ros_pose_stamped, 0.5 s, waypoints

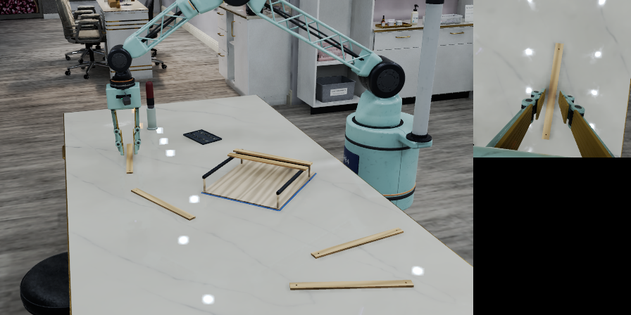R 985 -149 45, 0 0 -100, 100 -10 0, 38. Base. Camera 1126 1828 786, -25 -89 -38, -96 28 -1
pose: {position: {x: 0.9847, y: -0.1488, z: 0.0452}, orientation: {x: -0.740, y: -0.672, z: -0.001, w: 0.002}}
gripper: {position: 0.0378}
base: {forward: 0.0000, left: 0.0000, turn_left: 0.000}

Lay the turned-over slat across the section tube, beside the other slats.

pose: {position: {x: 0.9835, y: -0.1498, z: 0.0245}, orientation: {x: -0.743, y: -0.669, z: -0.001, w: -0.002}}
gripper: {position: 0.0379}
base: {forward: -0.0001, left: 0.0001, turn_left: 0.000}
